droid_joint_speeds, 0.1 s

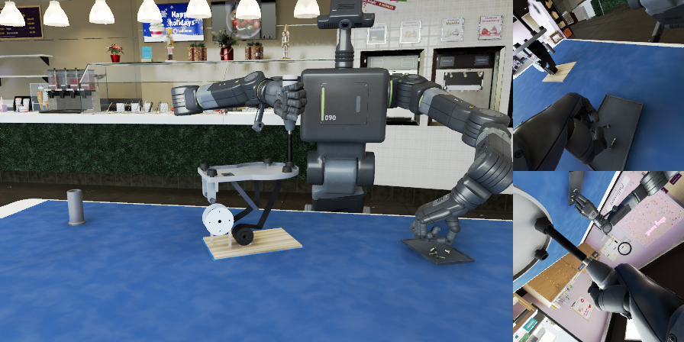R joints 85 61 -76 124 33 -30 -36, 554 -139 338, 99 1 -10, -3 99 -13, 0, tips 36 65 102, 20 36 72, 5 34 71, -9 29 67, -21 28 66. L joints 75 29 -79 49 114 -87 -91, 526 204 21, -13 5 -99, 31 95 1, 3, tips 17 -34 106, 18 -60 108, 6 -44 74, -10 -40 66, -21 -39 60. Torso joints 253. Base. Camera 1491 -43 381, -97 -17 -20, -18 98 -1

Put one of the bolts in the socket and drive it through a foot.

[0.00, -0.01, 0.00, -0.02, 0.00, 0.01, 0.00, 1.00, 0.000, 0.000, 0.000, 0.000, 0.000, 0.000, 0.000, 0.000, 0.000, 0.000, 0.000, 0.000, 0.000, 0.000, 0.000, 0.00, 0.00, 0.00, 0.00, 0.00, 0.00, 0.00, 0.97, 0.000, 0.000, 0.000, 0.000, 0.000, 0.000, 0.000, 0.000, 0.000, 0.000, 0.000, 0.000, 0.000, 0.000, 0.000, 0.000, 0.000, 0.000, 0.00]
